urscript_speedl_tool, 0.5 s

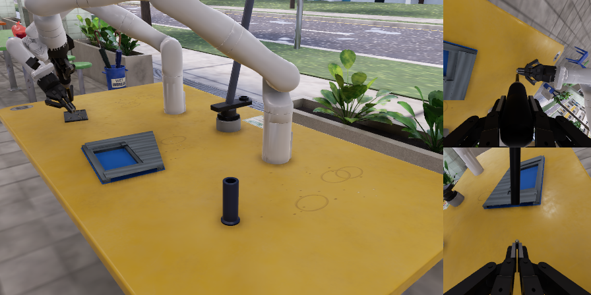R -589 430 1416, 66 67 -34, -69 36 -63, 2. L -521 248 1239, -20 74 64, -74 -54 40, 37. Camera 536, 0 39 92, 100 0 0

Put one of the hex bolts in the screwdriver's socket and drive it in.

speedl(in_tool([0.001, -0.001, 0.001, -0.01, 0.01, 0.00]), a=5) # right
rq_move(255) # right
speedl(in_tool([0.001, 0.000, 0.073, 0.01, 0.00, 0.00]), a=5) # left
rq_move(254) # left
